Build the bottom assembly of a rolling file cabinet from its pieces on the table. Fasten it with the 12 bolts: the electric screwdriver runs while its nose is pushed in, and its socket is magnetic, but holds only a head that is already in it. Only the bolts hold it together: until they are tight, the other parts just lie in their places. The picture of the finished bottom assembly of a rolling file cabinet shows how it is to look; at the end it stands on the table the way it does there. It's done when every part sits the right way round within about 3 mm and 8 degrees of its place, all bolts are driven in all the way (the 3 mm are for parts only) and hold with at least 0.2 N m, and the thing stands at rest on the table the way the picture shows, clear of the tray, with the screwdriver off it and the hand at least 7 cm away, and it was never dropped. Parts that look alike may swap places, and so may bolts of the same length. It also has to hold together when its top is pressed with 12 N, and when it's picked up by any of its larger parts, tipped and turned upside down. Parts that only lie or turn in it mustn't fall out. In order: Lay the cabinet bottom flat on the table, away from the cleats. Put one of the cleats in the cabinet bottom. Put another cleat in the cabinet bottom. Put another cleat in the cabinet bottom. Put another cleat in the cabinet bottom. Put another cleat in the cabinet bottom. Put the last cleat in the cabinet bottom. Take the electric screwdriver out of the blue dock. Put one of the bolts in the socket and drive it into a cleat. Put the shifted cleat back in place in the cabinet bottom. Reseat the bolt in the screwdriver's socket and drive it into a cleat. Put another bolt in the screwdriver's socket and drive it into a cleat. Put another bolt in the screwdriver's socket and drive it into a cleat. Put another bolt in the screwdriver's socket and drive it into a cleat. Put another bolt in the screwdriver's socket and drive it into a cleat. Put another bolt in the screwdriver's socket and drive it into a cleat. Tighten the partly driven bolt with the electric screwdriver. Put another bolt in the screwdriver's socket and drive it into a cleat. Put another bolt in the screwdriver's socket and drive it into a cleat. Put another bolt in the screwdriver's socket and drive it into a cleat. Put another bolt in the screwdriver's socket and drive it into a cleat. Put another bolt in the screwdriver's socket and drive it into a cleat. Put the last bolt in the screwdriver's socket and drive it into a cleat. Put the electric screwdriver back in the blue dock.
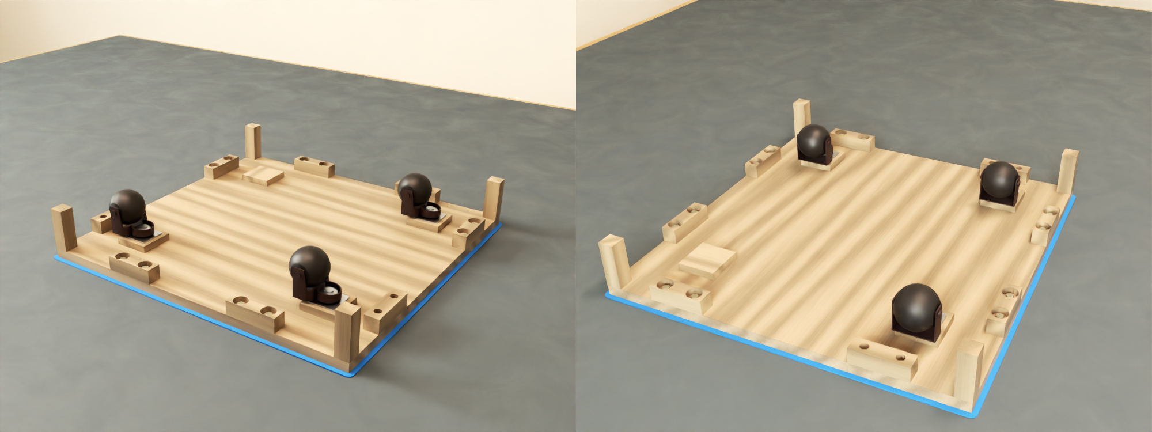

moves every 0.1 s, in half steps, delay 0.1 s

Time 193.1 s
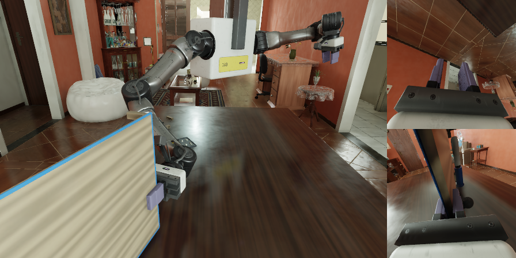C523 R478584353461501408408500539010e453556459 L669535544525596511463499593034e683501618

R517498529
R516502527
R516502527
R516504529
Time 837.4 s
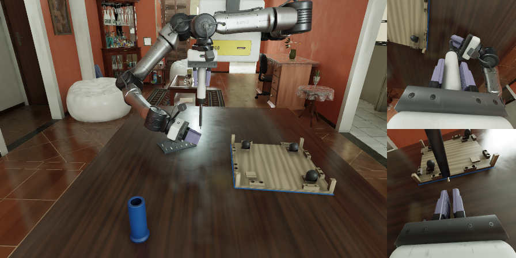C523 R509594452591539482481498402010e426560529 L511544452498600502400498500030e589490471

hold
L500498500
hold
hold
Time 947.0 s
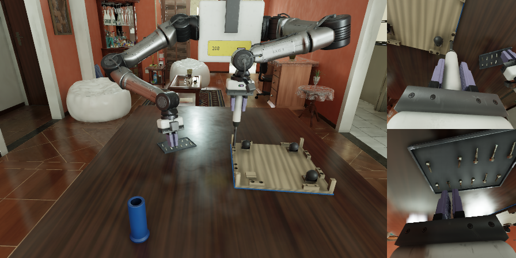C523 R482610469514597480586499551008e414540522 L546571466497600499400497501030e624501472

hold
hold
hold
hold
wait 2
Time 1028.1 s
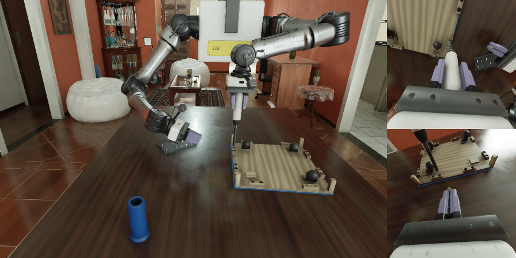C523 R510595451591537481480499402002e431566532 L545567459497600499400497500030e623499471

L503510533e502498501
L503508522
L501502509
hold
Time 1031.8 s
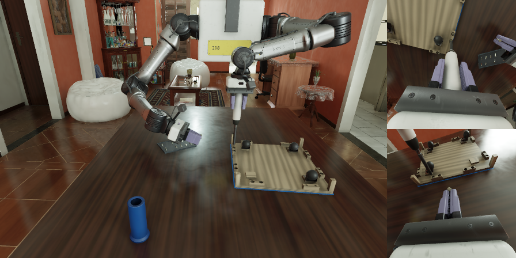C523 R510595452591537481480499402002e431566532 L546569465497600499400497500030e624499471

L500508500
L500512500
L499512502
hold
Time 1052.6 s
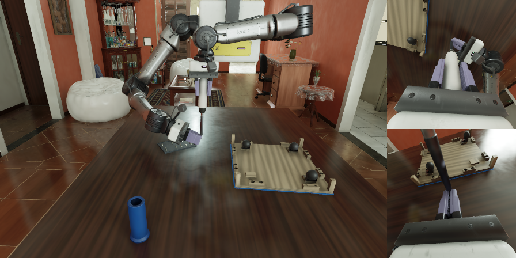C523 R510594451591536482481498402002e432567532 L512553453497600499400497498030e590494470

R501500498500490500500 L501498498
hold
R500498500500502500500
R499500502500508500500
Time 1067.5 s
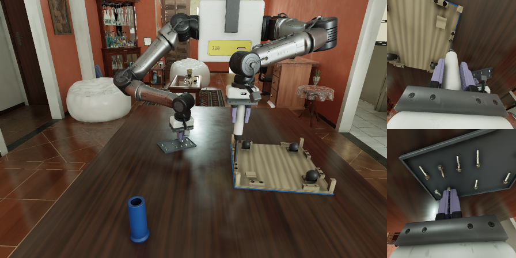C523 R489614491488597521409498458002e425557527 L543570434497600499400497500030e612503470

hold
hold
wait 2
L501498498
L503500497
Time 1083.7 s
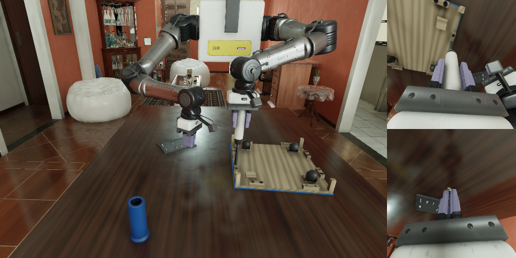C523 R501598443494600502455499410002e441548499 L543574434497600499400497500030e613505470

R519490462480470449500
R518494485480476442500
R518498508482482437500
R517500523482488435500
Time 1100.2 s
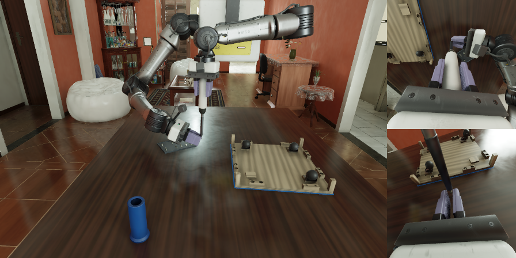C523 R510595451591538482480499402014e432566532 L513553452497600499406498533030e591494470

R471498505
R456496510501500511500
R460494518505500529500
R469494521508500545500 L506498494500498500500
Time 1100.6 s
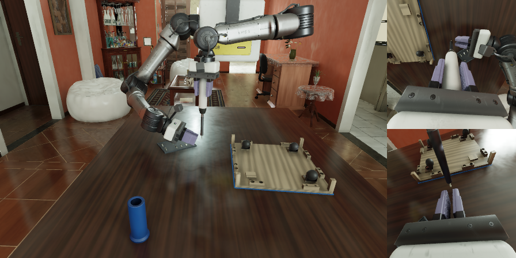C523 R505595452590540482480499402009e429564534 L513553452497600499406498533030e591494470

R480494523510502556500 L522498480500494500500
R485494525513502561500 L541498466500488500500
R488494523515504562500 L558500454500482500500
R485496525515506562500 L569498446500478500500
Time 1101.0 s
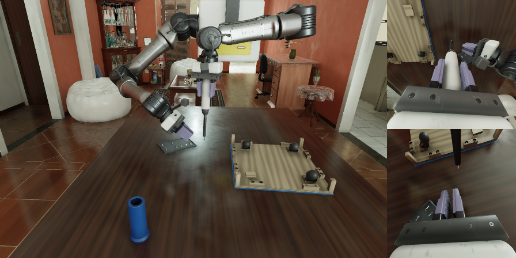C523 R500594457569571485480498402009e419552529 L517553448497600499404498529030e594494470

R485498526515510562500 L575496441500476500500
R485500531515514560500 L576494439500476500500e549494500
R489500532516518558500 L575498437500476500500
R490504535518524553500 L565506440500478500500
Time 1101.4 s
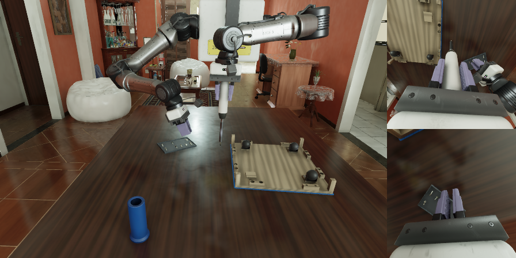C523 R498594463531594490474498403009e420548521 L531553437497600499401497513030e605494469

R490504537520532547500 L548520453500484500500
R488512542520540541500e535514485 L529540470500490500500
R488516547519548532500 L515554486
R492524548516554522500 L508558496
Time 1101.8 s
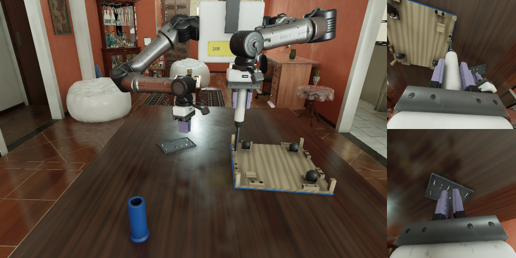C523 R495595470497600500454498411009e426550515 L542557427497600499400497501030e610497470

R493532544512558515500 L502554501
R497534539507556509500 L497536501
R498538531505550504500
R499542521504536501500
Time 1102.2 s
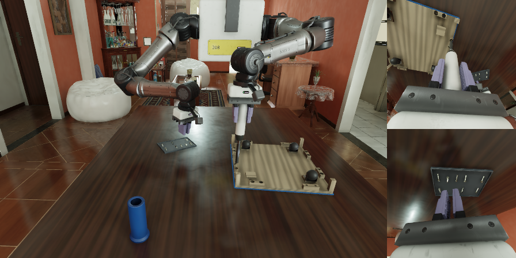C523 R494601478487598512423498436009e429555519 L543568427497600499400497501030e609503470

R499544510502518501500
R499536504
R499520502
hold
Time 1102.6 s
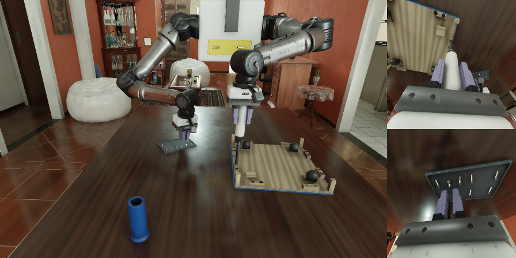C523 R493609481489598516414498449009e430559522 L543568427497600499400497501030e609503470

hold
hold
hold
hold
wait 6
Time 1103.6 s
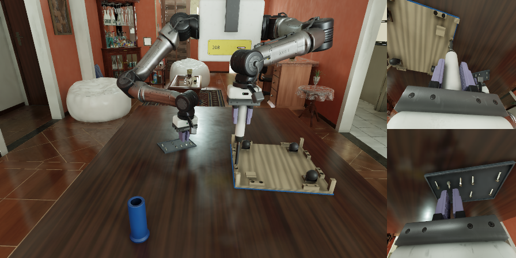C523 R493610481489598516414498449009e430559523 L542568427497600499400497501030e609503470

hold
hold
hold
hold
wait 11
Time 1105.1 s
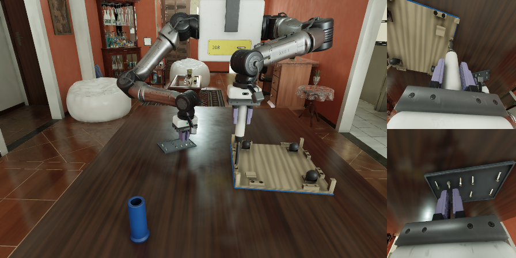C523 R493610481489598516414498449009e430559523 L542568427497600499400497501030e609503470

hold
hold
hold
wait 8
R500502500500504500500 L500502500
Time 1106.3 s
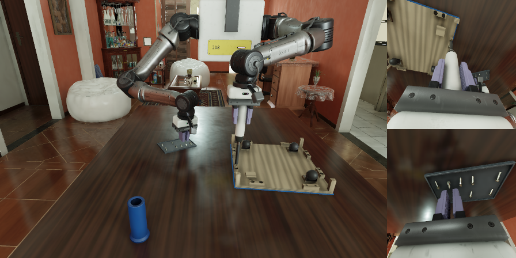C523 R493610481489598516414498449009e430559523 L542568427497600499400497501030e609503470

R502508501500510500500 L500506500
R504512501500512500500 L500508500
R504514501500512500500
R503512499500508500500
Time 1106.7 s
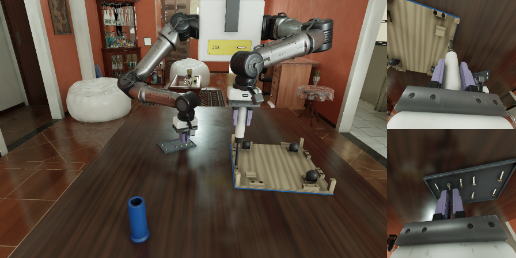C523 R493612482490598516411498454009e430560523 L542570427497600499400497501030e609504470

R501512498500504500500
R501510498
hold
hold
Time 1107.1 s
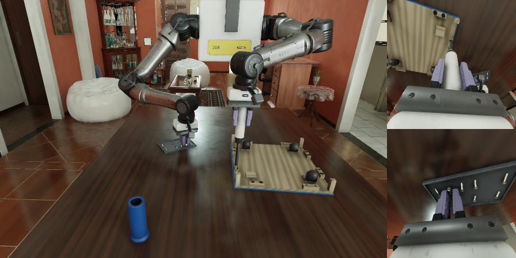C523 R494614481490598517410498457009e431561524 L542570427497600499400497501030e609504470

R498500499500500500491
hold
hold
hold
hold
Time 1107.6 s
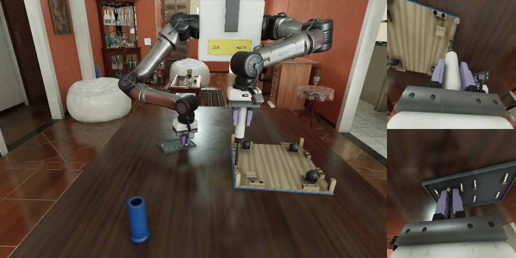C523 R493614481490598517410498457007e431561524 L542570427497600499400497501030e609504470

hold
hold
hold
hold
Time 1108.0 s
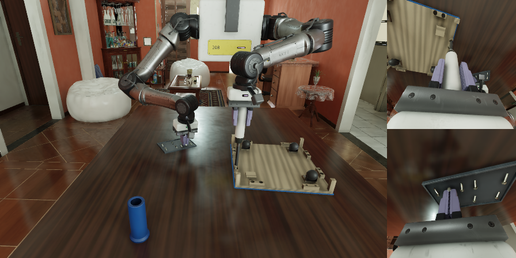C523 R493614481490598517410498457001e431561524 L542570427497600499400497501030e609504470

hold
hold
hold
hold
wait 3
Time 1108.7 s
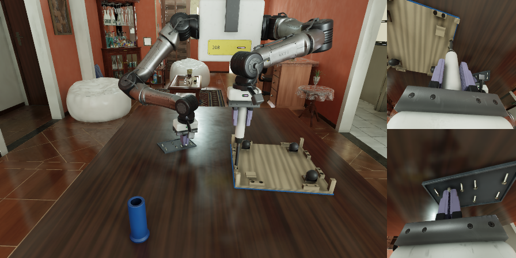C523 R493614481490598517410498457002e431561524 L542570427497600499400497501030e609504470

L500500500
L499502502
hold
L500502500
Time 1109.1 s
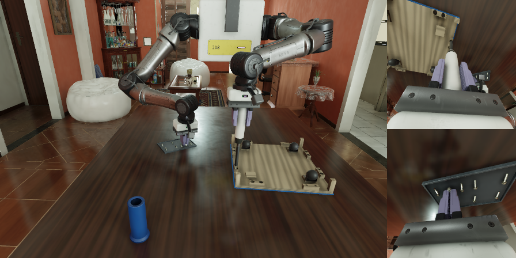C523 R493614481490598517410498457002e431561524 L542570427497600499400497501030e609504470

L501502498
L501502498
L500504500
hold
L502506501
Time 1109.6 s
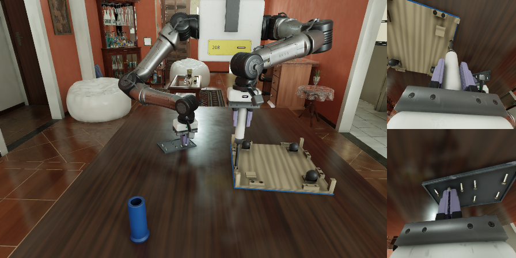C523 R493614481490598517410498457002e431561524 L542571427497600499400497501030e609505470

L502508501
hold
hold
hold
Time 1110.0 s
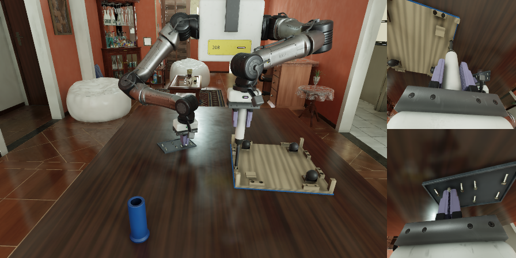C523 R493614481490598517410498457002e431561524 L543571427497600499400497501030e609505470

hold
hold
hold
R500492500
R502482501 L498500499
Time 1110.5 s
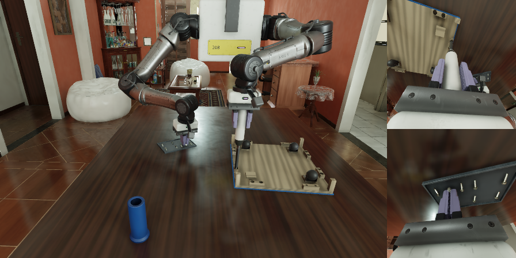C523 R493614481490598517410498457002e431561524 L543572427497600499400497501030e609505470

R502472501 L498502499
R501470498 L498504499
R501478498
R500488500 L500502500
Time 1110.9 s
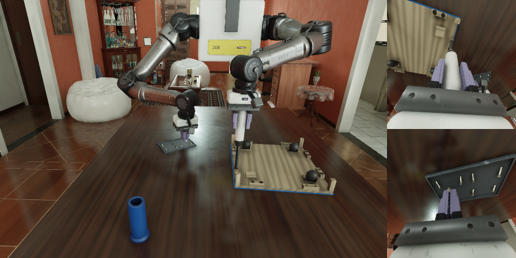C523 R494609481490598517410498457002e430560523 L543573427497600499400497501030e608506470

hold
R500500500
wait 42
L500502500
L500504500
L500506500
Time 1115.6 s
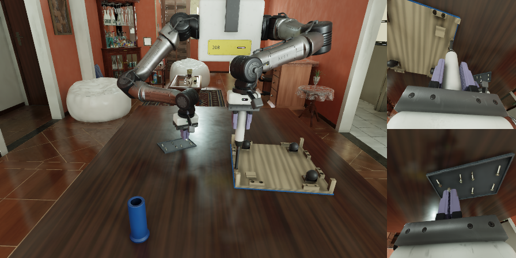C523 R494608481490598517410498457002e430559523 L543573427497600499400497501030e608506470

L498510499
L500510500
L500510500
hold
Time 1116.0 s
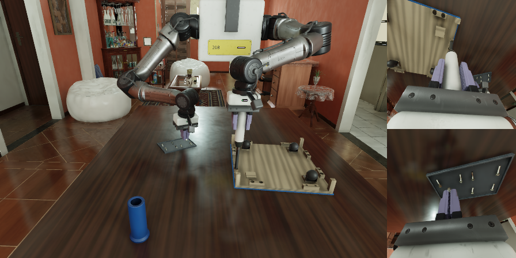C523 R494608481490598517410498457002e430559523 L543573427498600499400498501030e608506470

hold
hold
L501508503
hold
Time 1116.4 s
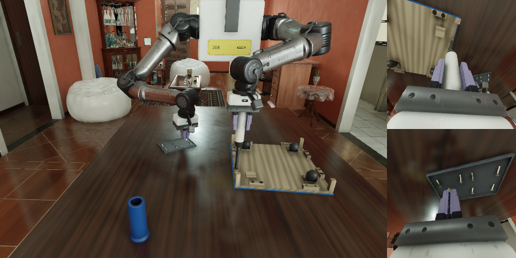C523 R494608481490598517410498457002e430559523 L543573427497600499400497501030e608507470

L499508502
hold
hold
hold
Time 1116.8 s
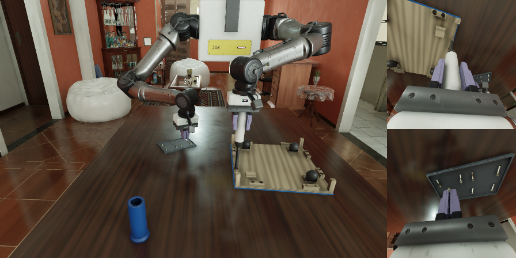C523 R494608481490598517410498457002e430559523 L543574427498600499400498501030e608507470

L500508500
hold
hold
L500508500
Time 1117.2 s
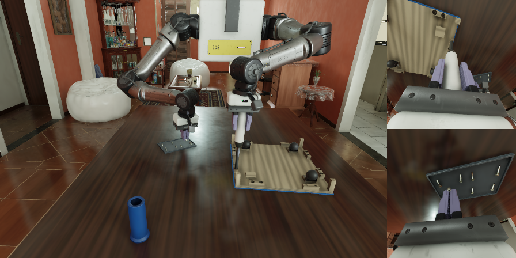C523 R494608481490598517410498457002e430559523 L543574427498600500400498501030e608507470

hold
hold
L497508501
hold
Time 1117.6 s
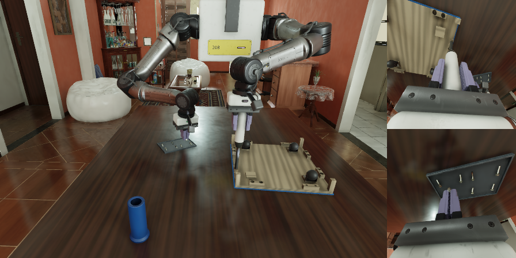C523 R494608481490598517410498457002e430559523 L543574427497600500400497501030e608507470

hold
hold
hold
hold
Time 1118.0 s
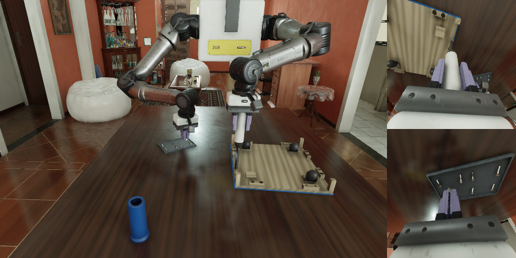C523 R494608481490598517410498457002e430559523 L542574427498600500400498501030e608507470

hold
hold
hold
hold
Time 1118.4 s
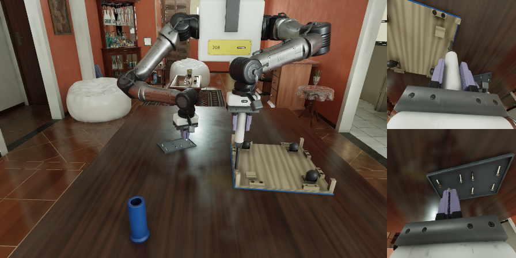C523 R494608481490598517410498457002e430559523 L542574427498600499400498501030e608507470

hold
hold
hold
R501498498500498500500
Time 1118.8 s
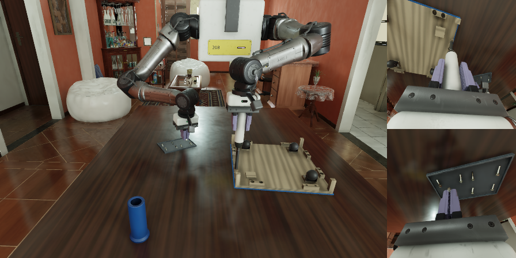C523 R494608481490598517410498457002e430559523 L542574427498600499400498501030e608507470

R501490492498486499500 L500508500
R502482482498470499500
R506472470496454499500
R510466463496444494500
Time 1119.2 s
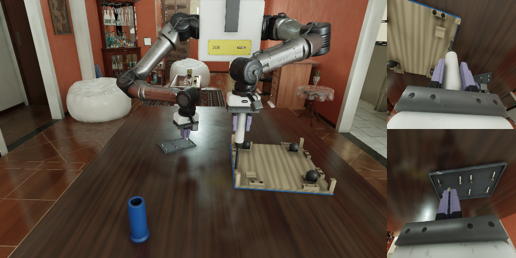C523 R494606479489598514417498445002e430558521 L543574427498600499400498501030e608507470

R512466460491440489500 L500508500
R510472459489442483500
R512478458485446476500
R515482457481452468500 L500508500
